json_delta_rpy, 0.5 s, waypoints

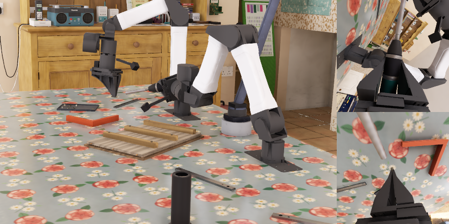R 312 -349 85, 10 3 -99, 78 61 10, 1. L 183 -217 129, -20 -98 3, 32 -3 95, 34. Camera 938 1542 473, -40 -89 -22, -92 40 2

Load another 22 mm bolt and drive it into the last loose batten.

{"right": {"position": {"x": -10.3, "y": 9.8, "z": 9.3}, "rotation": {"roll": 0.0, "pitch": -0.3, "yaw": 3.1}, "grip": 0.00}, "left": {"position": {"x": 0.0, "y": 0.1, "z": 0.0}, "grip": 0.32}}
